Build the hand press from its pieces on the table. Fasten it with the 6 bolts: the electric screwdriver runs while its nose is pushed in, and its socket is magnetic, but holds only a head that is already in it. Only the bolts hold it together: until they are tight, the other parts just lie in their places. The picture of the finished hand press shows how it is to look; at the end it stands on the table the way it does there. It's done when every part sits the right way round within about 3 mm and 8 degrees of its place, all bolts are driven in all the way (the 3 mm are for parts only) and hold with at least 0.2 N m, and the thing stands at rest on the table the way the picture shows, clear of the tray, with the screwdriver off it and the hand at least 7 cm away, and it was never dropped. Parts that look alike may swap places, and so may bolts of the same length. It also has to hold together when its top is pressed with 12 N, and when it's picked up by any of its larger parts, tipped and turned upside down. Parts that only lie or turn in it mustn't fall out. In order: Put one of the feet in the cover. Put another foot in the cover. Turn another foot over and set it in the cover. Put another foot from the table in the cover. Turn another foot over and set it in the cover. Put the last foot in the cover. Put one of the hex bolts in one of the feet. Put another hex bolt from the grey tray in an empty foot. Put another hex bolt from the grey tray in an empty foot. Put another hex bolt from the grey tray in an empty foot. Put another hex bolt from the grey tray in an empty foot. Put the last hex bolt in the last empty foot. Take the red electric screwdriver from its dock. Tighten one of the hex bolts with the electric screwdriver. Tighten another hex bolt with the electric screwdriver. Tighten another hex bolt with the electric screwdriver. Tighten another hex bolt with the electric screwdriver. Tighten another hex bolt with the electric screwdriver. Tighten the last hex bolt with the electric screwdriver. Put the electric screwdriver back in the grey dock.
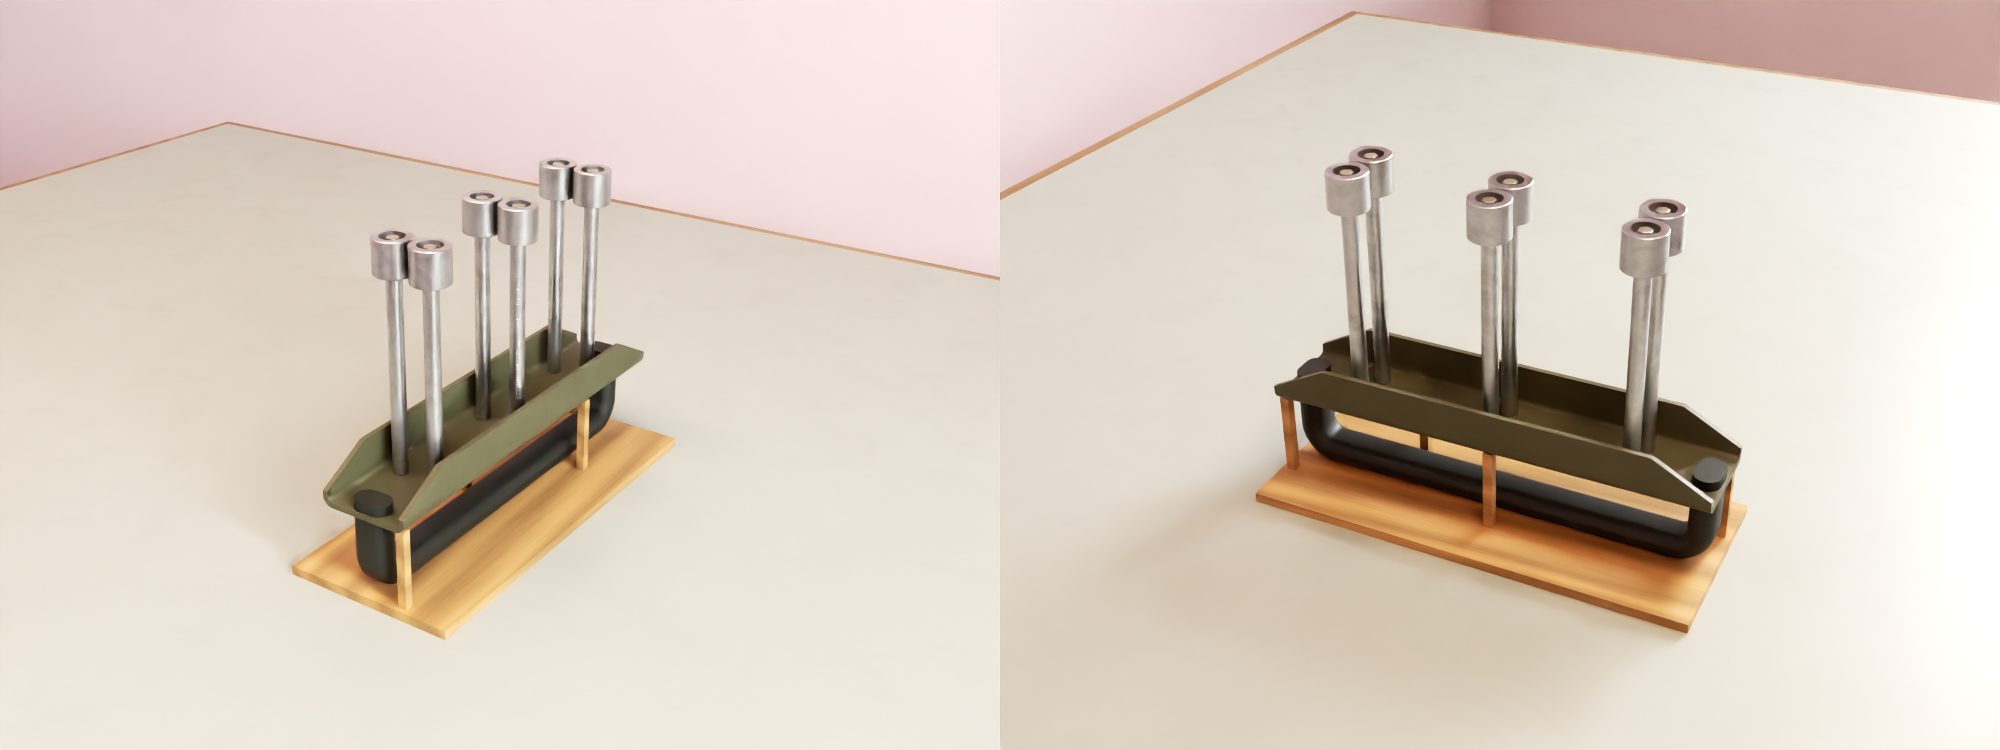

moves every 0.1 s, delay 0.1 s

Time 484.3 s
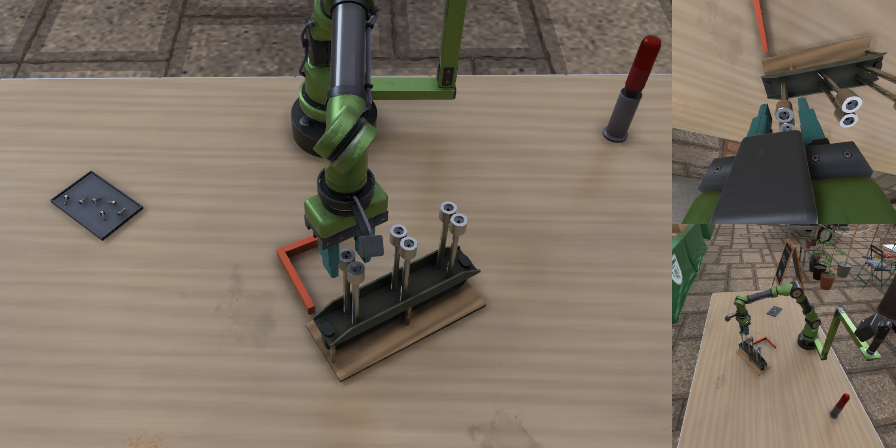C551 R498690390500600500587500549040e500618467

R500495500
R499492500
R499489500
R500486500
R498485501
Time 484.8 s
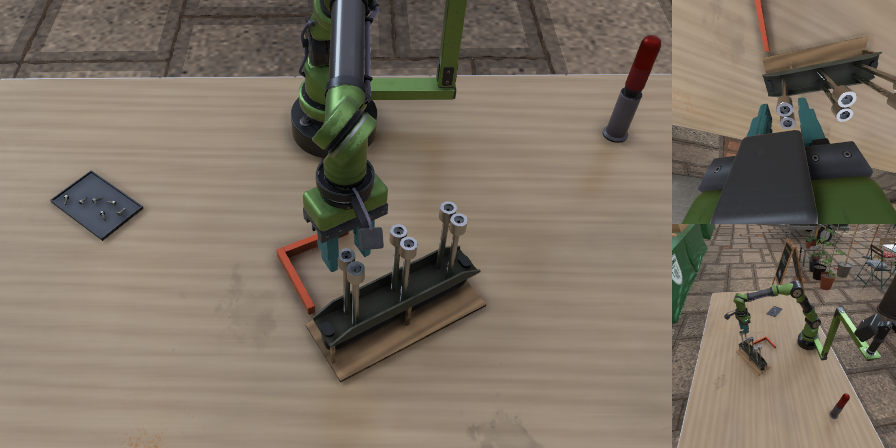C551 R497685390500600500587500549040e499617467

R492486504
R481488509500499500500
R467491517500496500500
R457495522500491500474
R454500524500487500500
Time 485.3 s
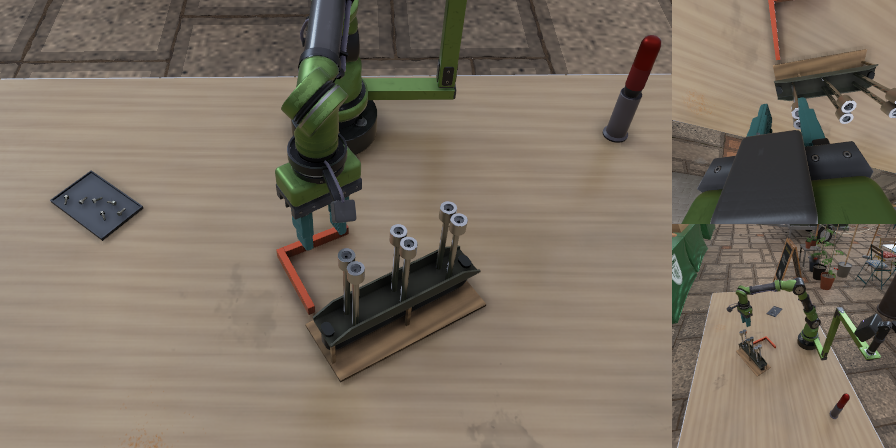C551 R484680397500600499584500555040e495613474

R455504524501483501500
R455508524501479501500
R454513524501476501500
R455518523500475500500
R457520522500475500500
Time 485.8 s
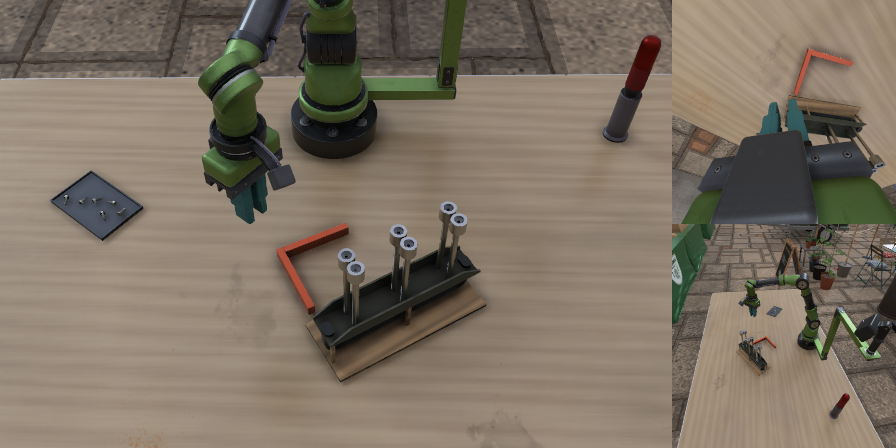C551 R460685409499600500556500583014e488611480

R459521522501474501500
R461522521501474501500
R460522520500474501500
R458522519500474501500
R458523520500474501500
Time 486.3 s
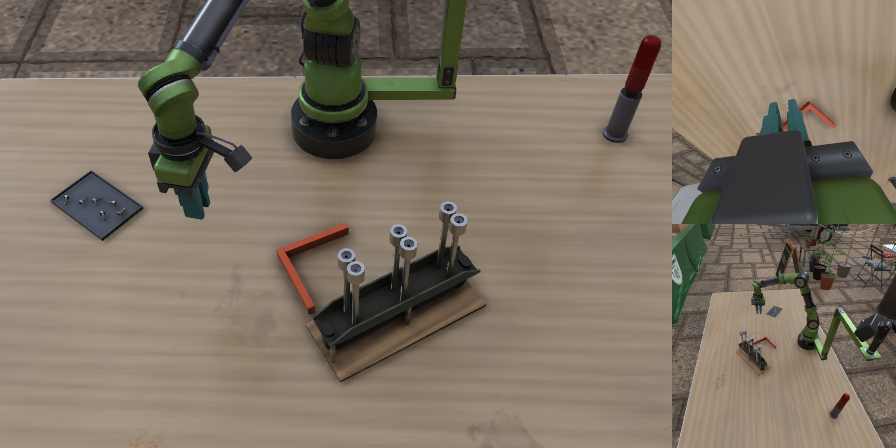C551 R438697420498600500512500599014e481612479

R458523521500474500500
R457524521500474500500
R456523521500474501500
R457522522500473501500
R458520522500473501500
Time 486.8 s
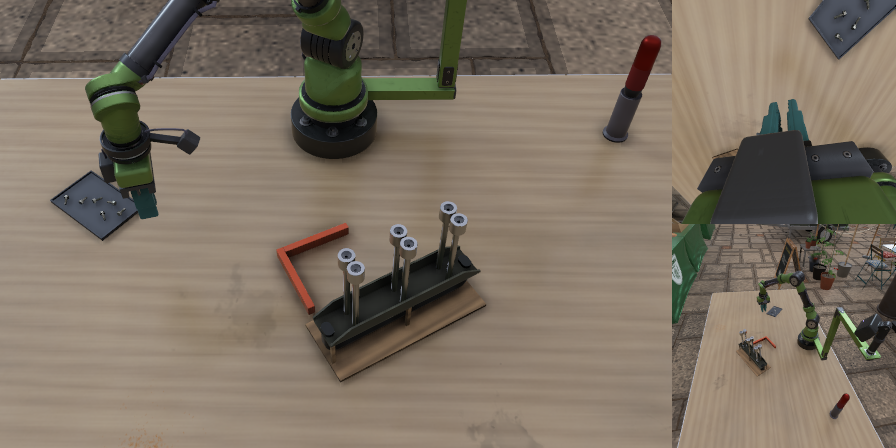C551 R415709432498600499464500593014e469616476

R457518521500473501500
R456516520499474501500
R456516521499475501500
R457515523500476501500
R458514525500480501500
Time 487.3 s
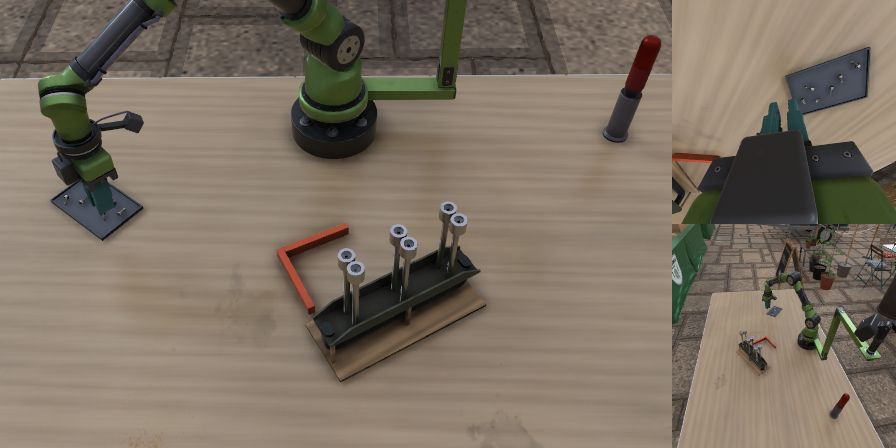C551 R389719445498600498423500564014e452624477

R459513525500485500500e475519499
R463513521500491500500e480521492
R470513516500494501500e484520490
R479514511e488517491
R488513505
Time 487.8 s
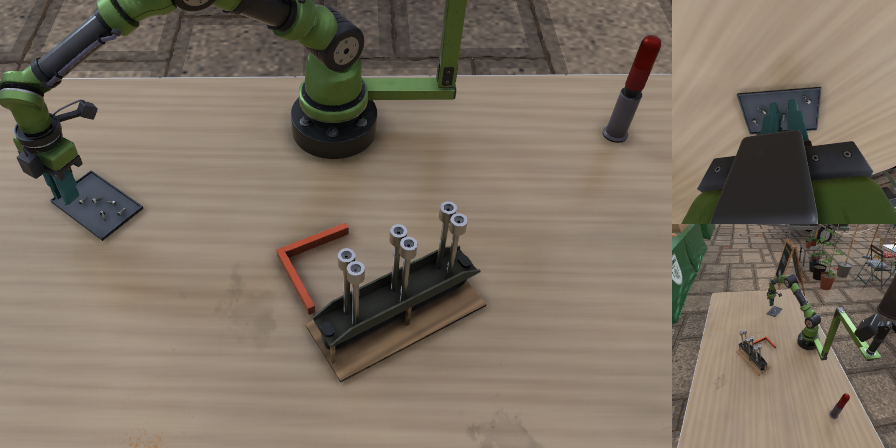C551 R373726453498600497415500553014e442635474

R495509502
R498504501
hold
R500501500
hold
hold
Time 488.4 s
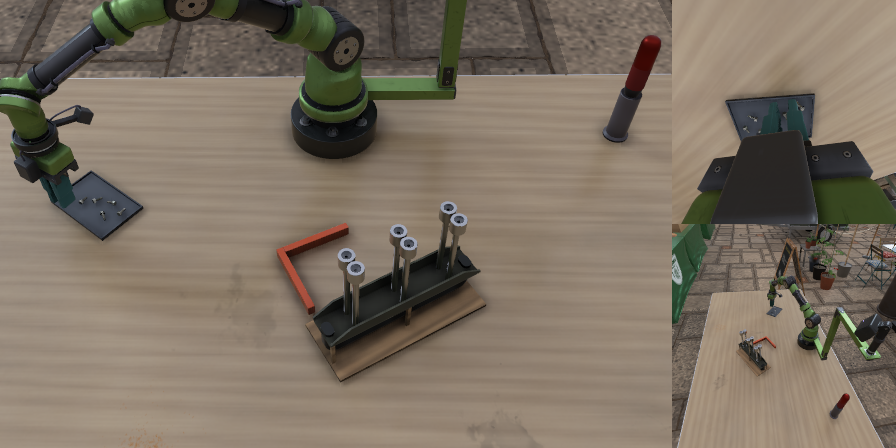C551 R372728454498600497415499553014e440636474

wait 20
R504503503500498500500
R507506506500497500500
R507509507500496500500
R506511505500496500500
R504511503500496500500
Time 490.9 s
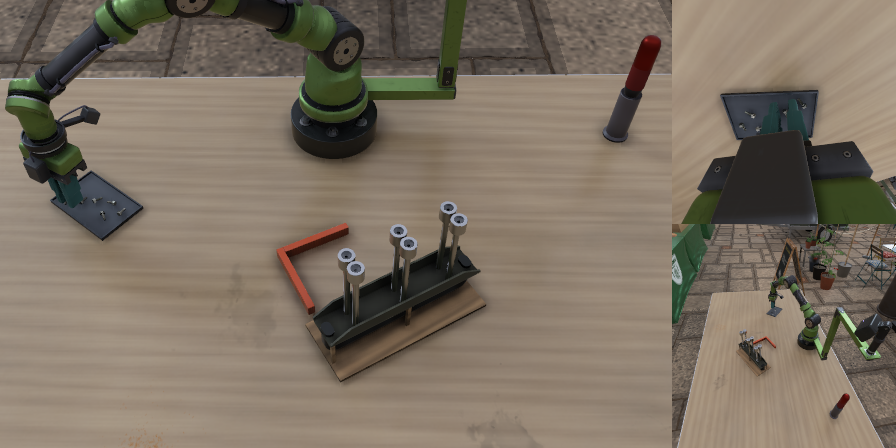C551 R375732456498600497413499549014e441635475

R501510501500496500500
R500508501500495500500e498505496
R500506500500495500500
R501505500500496500500e500504495
R500504500500496500500
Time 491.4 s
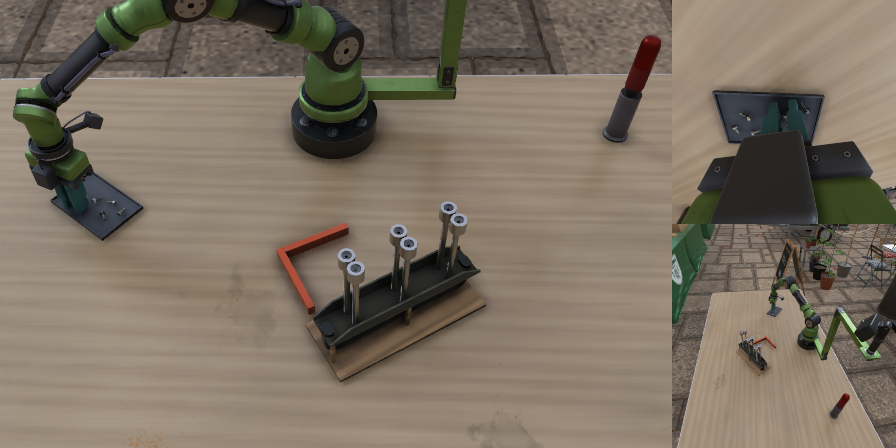C551 R375736457498600497409499541014e440637473

R500503500
R500502500
R500502500500500500486
hold
hold
hold
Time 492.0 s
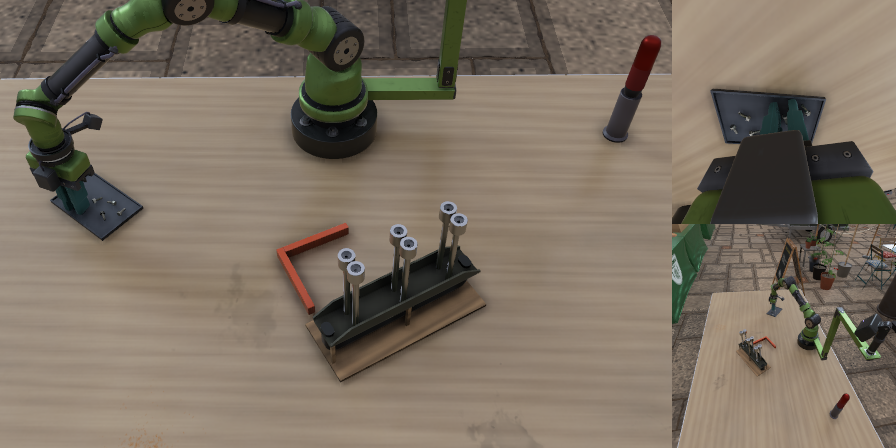C551 R375737457498600497408500539009e440637473

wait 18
R500501500
R501499499
R503494497
R510485493499499500500
R519478489
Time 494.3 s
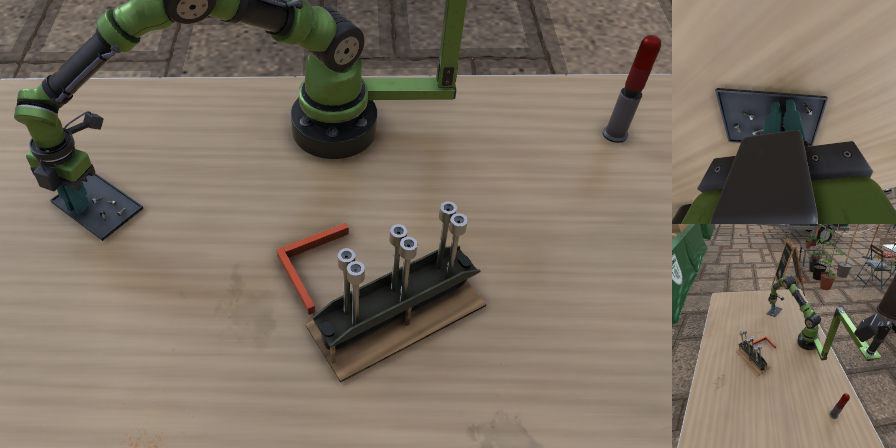C551 R377734455498600497408499539008e442635473

R529478482497496501500
R536480476495493502500
R542483473492490502500
R544484473489488502500
R546482473487485503500
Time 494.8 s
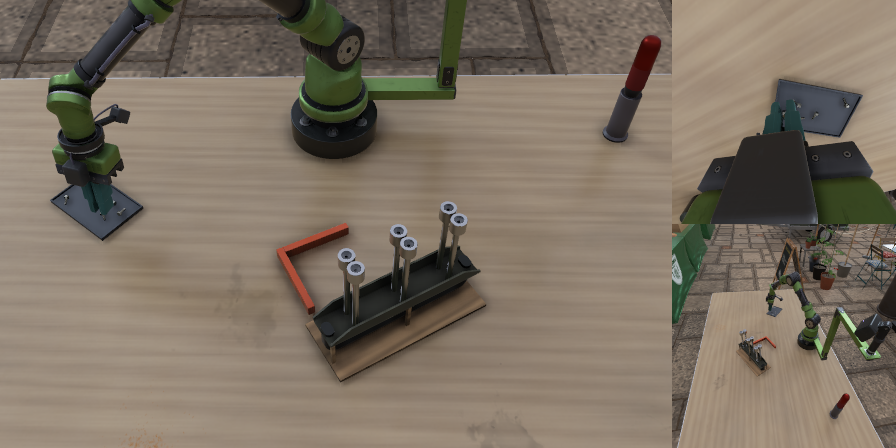C551 R397723443496599484403500525008e457621478

R547479473486483503500
R547479475484481501500
R545479477484481500500
R543476477484481499500
R543474476483481498500e518491513
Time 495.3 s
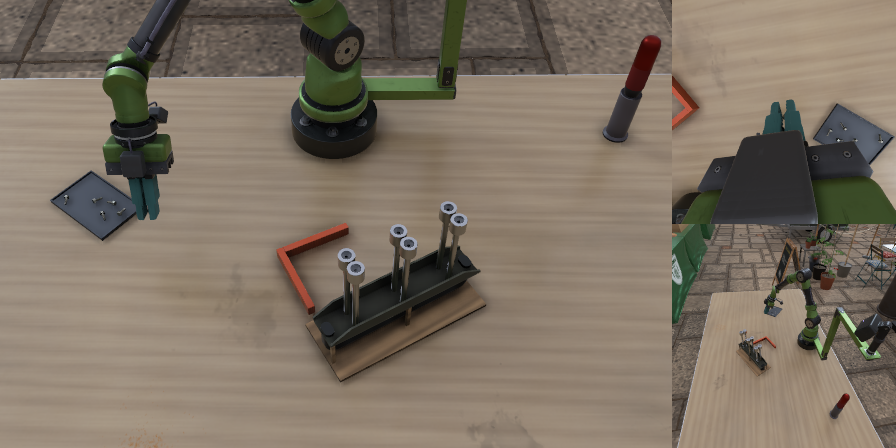C551 R424710429505589454401499488008e469611491

R544473476483480496500
R546473476483480495500
R545471476483480494500
R544468476484479493500
R542467476484479491500
